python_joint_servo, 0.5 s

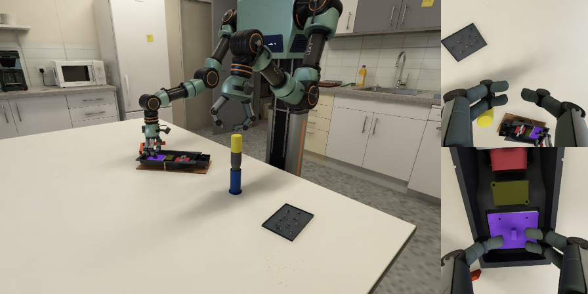R joints 31 -3 49 -2 -80 -40, 572 -202 808, 0 1 -100, 74 67 1, 29, tips 0 -24 130, 12 22 130, -12 23 131. L joints 20 7 106 6 -111 158, 543 273 1027, 25 1 -97, 89 -41 22, 18, tips 0 18 129, 12 -17 130, -12 -17 130. Torso joints 834. Base. Camera 981 771 1221, -59 -73 -35, -78 63 0
right.servo_j([0.545, -0.059, 0.861, -0.039, -1.401, -0.695])
right.gripper.move(0.029)
right.move_thumb(0.000, -0.024, 0.130)
right.move_index(0.012, 0.022, 0.130)
right.move_middle(-0.012, 0.023, 0.131)
left.servo_j([0.350, 0.114, 1.851, 0.097, -1.944, 2.750])
left.gripper.move(0.018)
left.move_thumb(0.000, 0.018, 0.129)
left.move_index(0.012, -0.017, 0.130)
left.move_middle(-0.012, -0.017, 0.130)
torso.move(0.834)
base.move(0.000, 0.000, 0.000)

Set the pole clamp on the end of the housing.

right.servo_j([0.514, -0.063, 1.039, -0.043, -1.550, -0.700])
right.gripper.move(0.028)
right.move_middle(-0.012, 0.021, 0.130)
left.move_thumb(0.000, 0.019, 0.129)
